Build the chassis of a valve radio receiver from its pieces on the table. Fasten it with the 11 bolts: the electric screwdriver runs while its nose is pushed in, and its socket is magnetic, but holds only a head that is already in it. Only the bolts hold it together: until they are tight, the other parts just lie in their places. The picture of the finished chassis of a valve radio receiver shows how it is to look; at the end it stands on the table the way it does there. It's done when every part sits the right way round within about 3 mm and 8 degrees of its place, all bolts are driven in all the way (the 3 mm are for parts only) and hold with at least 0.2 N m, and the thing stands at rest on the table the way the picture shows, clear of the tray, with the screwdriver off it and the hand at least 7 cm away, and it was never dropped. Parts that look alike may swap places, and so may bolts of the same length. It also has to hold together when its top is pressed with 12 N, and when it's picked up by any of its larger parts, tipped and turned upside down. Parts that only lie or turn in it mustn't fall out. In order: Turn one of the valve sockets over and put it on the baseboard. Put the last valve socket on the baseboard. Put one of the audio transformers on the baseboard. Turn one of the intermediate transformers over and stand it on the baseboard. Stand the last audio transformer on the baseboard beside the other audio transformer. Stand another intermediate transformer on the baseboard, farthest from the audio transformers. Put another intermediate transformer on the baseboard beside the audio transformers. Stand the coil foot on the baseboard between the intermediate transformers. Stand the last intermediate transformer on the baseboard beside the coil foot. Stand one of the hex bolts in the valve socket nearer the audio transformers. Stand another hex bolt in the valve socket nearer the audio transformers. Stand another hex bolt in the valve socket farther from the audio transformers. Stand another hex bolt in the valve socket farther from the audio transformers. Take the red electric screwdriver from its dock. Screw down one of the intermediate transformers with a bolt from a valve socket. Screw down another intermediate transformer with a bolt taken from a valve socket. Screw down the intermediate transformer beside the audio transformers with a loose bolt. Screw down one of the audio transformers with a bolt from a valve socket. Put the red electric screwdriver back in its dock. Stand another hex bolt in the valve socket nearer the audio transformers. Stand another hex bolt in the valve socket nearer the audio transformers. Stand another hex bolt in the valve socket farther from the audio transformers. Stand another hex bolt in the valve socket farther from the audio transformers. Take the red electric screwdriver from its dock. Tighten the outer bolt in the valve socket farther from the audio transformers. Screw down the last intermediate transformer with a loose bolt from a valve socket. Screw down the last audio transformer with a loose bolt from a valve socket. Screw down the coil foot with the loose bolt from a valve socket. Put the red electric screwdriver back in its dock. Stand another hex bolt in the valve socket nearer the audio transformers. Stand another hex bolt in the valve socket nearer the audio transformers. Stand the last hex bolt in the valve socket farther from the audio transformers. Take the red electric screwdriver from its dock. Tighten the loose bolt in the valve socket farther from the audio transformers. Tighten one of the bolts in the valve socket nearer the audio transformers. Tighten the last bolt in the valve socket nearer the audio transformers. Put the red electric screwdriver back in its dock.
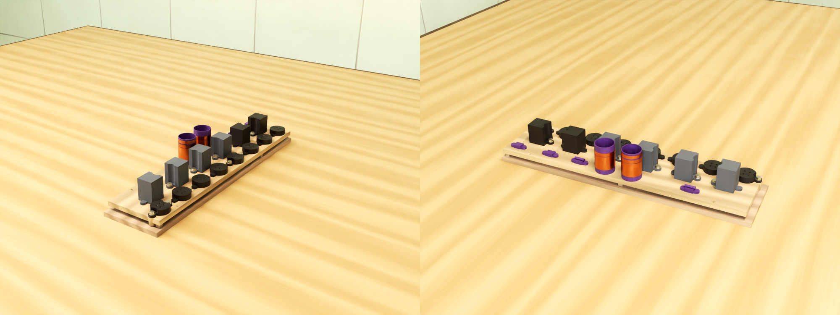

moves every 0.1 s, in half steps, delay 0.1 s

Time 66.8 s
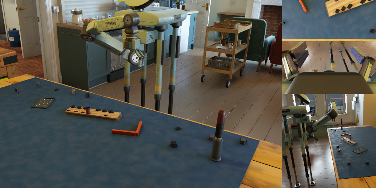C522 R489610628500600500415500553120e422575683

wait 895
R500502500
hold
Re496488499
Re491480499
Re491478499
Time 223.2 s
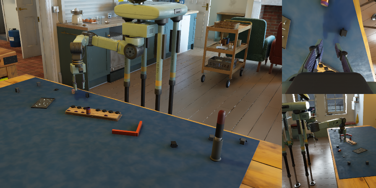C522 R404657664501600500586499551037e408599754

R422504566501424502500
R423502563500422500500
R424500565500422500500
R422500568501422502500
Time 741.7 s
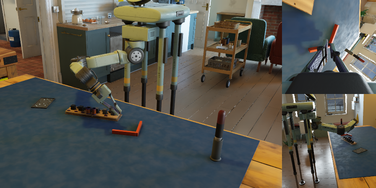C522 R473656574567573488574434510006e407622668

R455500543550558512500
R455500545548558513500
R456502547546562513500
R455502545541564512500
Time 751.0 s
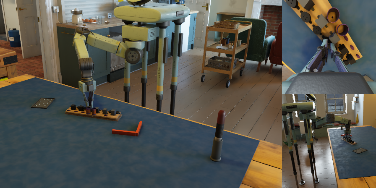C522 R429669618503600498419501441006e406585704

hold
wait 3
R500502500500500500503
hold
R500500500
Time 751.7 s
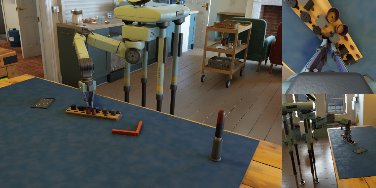C522 R429669618503600498419501441008e406585704

hold
hold
R500494500
R500486500
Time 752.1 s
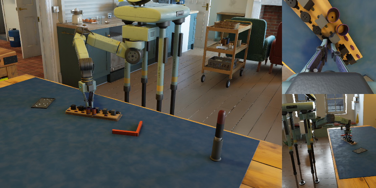C522 R429669618503600498419501441008e406585704

R500482500
R500486500
R500490500
hold
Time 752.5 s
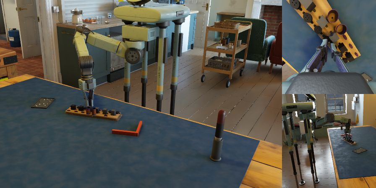C522 R429666618503600498419501441009e406583705

hold
hold
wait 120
R500488500
R499472502500500500503
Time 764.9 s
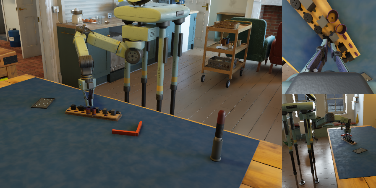C522 R429666618503600498419501441009e406583705

R491458505500488500500
R483454505500470500500
R472470511500450500500
R461490516499434502500
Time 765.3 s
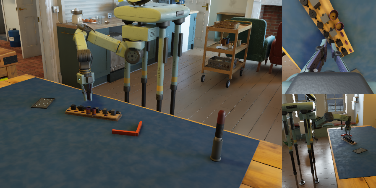C522 R426657619503600498430501429012e408580707

R453500518499426502500e492534528
R455500518499426502500
R455500518498424501500
R454500520499424502500
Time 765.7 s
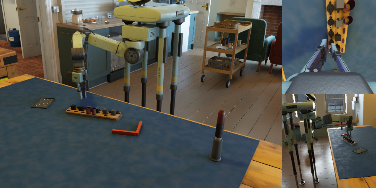C522 R416656623502600499477499403011e406586713

R455500522499424502500
R456500522499424502500
R458500521499424502500
R458498519499426502500
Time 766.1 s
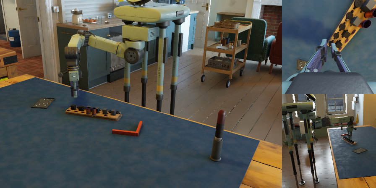C522 R407656628502600499533498406012e406591718

R455500522499424502500
R456502522498422501500
R455504524501424502500
R455502522501424502500
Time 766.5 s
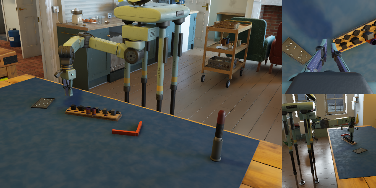C522 R397656633502600499579498439011e406595723

R456502520499424502500
R458502519499424502500
R458502519501424502500
R457500517501424502500e499520504
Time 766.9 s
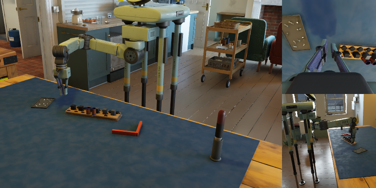C522 R387657637501600499600499492011e407599726

R457500517498424501500
R457502515498424501500
R455502518501424502500
R458502519501424502500
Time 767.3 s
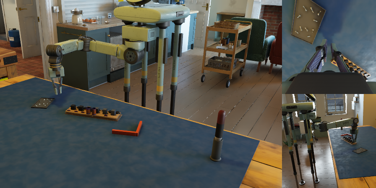C522 R377657641501600499585500553012e406603727

R456502520501424502500
R455502518501424502500
R453502518501424502500
R454500520501426502500
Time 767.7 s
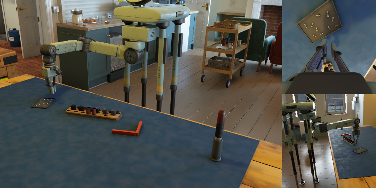C522 R368657645501600500549500587011e406604727

R458504519501426502500
R463510517500434500500
R472526513500452500500
R486540509501472502500
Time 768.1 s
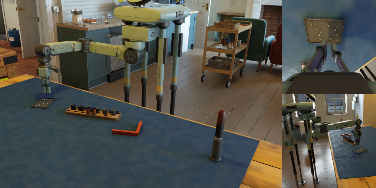C522 R359659649501600500500500600011e406606726

R495546504499486502500
R499544502
R501540502
R500534500500500500500
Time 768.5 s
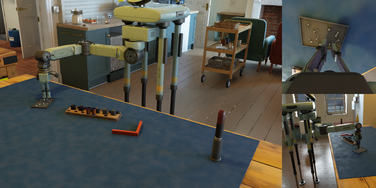C522 R358669650500600500490500600012e406610727

R500520500
R500508500
hold
hold
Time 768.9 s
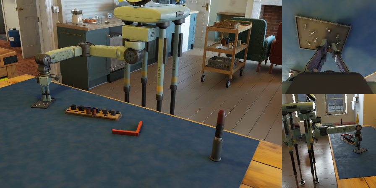C522 R358672650500600500490500599011e406613727

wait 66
R500504500500498500500
R499508502500496500500
R499512502500494500500
R499510502
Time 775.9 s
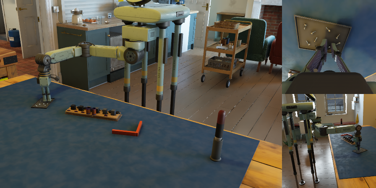C522 R358673650500600500488500599012e406613727

R500506500
R500504500
hold
R500504500
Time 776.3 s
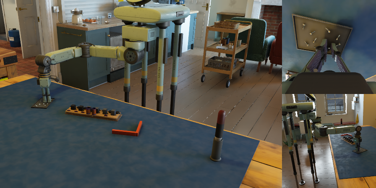C522 R358675651500600500487500599011e406614727

hold
R500506500
hold
R500506500500500500494
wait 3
R500500500
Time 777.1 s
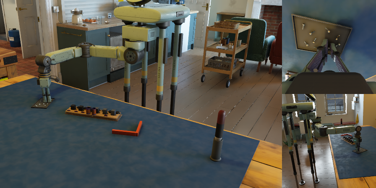C522 R358675651500600500487500599006e406614727

hold
hold
R500504500
hold
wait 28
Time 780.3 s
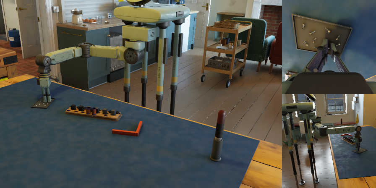C522 R358675651500600500487500599006e406614727

R500492500
R500476500
R502448499
R506426498
R525428486
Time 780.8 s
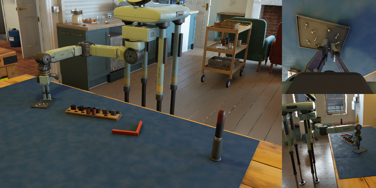C522 R358669651500600499487500599006e406611728

R552444465500502500500
R571466451502504499500
R579486444502504499500
R582496441499504498500e492502473
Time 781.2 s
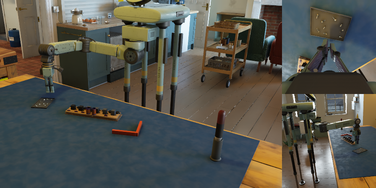C522 R368657644499600500488500599006e406604726

R580498440499504498500
R580500440499504498500
R582502439500504500500
R580502440500506500500
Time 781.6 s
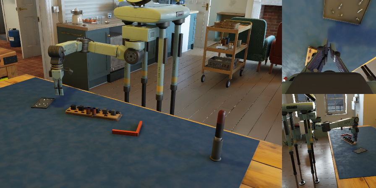C522 R386656631500600500491500600006e404604719

R580502440
R584502439499504498500
R584504441499504498500
R589502442499504498500
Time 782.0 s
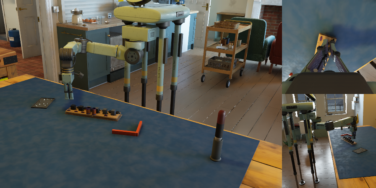C522 R404657618499600500495500600006e402602708

R590498439500504500500
R586498438500504500500e502500424
R579500438499504498500
R579502438499506498500
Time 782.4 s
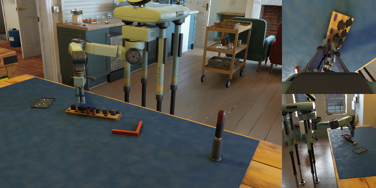C522 R423656605499600500498500600006e402601692

R583500437
R584500441498504501500
R586498445498504501500
R583496443500504500500
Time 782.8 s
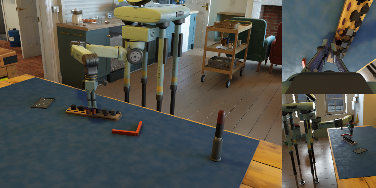C522 R441657591500600500502500600006e406600674

R586496438499504498500
R586498440499504498500
R586498445498504501500
R584500445498504501500
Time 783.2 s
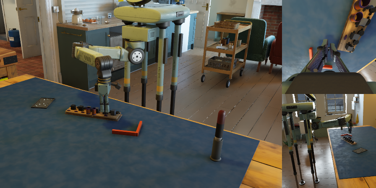C522 R460656578500600501505499600006e413599656

R582504441498504501500
R586504440500506500500
R585502443
R582500446498504499500
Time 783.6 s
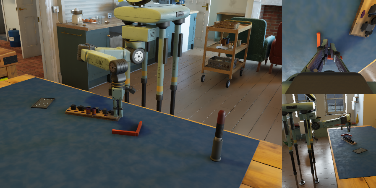C522 R478656566500600501509499600006e426598639

R577500445498504499500
R560512457
R541528469498502501500
R520542483
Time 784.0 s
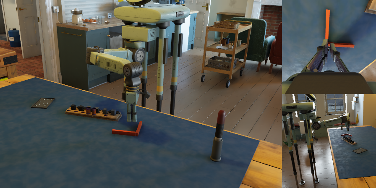C522 R494657554500600501511499599006e440599626

R505546494
R499544498
R498536499
R498522499
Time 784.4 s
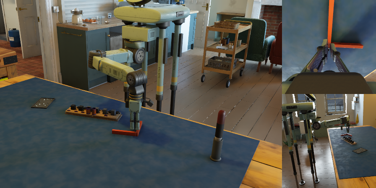C522 R497668552500600500512500599006e442604624

hold
R500502500
hold
hold
hold
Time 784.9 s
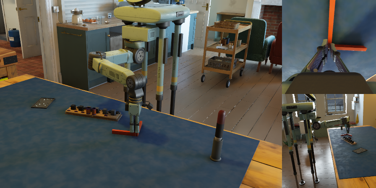C522 R497670552500600500512500599006e442605624

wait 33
R502500499500494500500
R502502499500492500500
R500504500500494500500
R500504500500496500500
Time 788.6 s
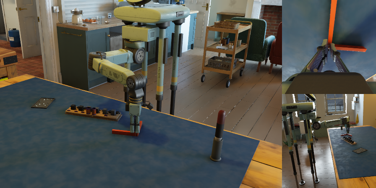C522 R497670552500600500508500600006e442605624

R500504500
hold
R498502501
R498502501
hold
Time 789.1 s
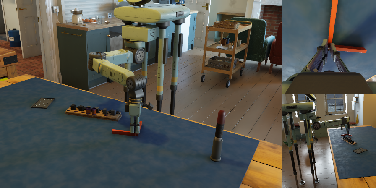C522 R497671552500600500507500600006e442606624

R498504501
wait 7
R498504501500500500503
hold
R498502501500500500506
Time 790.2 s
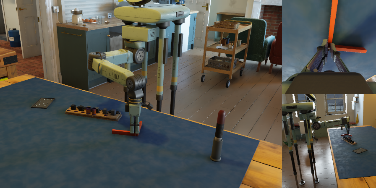C522 R497671552500600500507500600008e441606624

R498500501500500492500
R498496501498502480500
R500496500495504462500
R500496500492504448500
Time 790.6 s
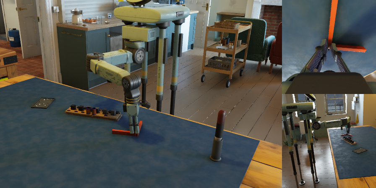C522 R497670552511599498508501600013e438607626

R498496501492504440500e440586558
R498496501491504438500
R498500501491506438500
R498502499493506437500
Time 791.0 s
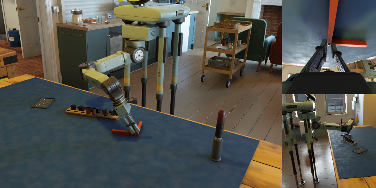C522 R496669552553584492512502599013e427624637

R498502499494504439500
R498504501495502441500
R500504500496502453500
R502502499496502468500
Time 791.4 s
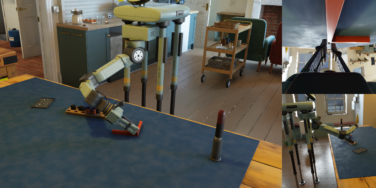C522 R496670552584553487515500599013e425645647

R502500499497502484500
R500500500500500494500
hold
hold
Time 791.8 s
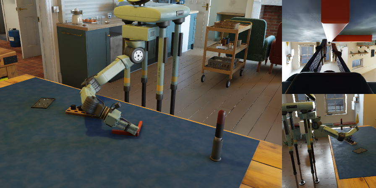C522 R496670552589543485516500599013e427652650

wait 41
R500502500
R499504498
R499504496
R499504496
